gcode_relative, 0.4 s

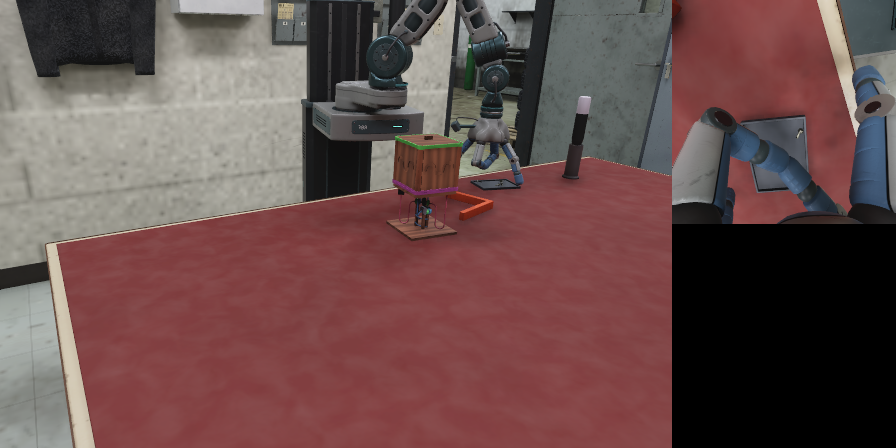R 376 282 793, 1 0 -100, -60 80 -1, 0, tips 0 -7 126, 101 0 154, 0 6 126, -101 0 154. Base. Camera 1627 -490 1169, -90 25 -36, 26 97 2

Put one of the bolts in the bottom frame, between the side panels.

G91 G1 X8.3 Y16.2 Z6.3 A0.0 B0.0 C17.9 S6.8
M100 (thumb) 0.0 -12.6 8.0
M100 (index) 19.2 0.0 -13.3
M100 (middle) 0.0 17.4 12.2
M100 (ring) -17.2 0.0 -12.0
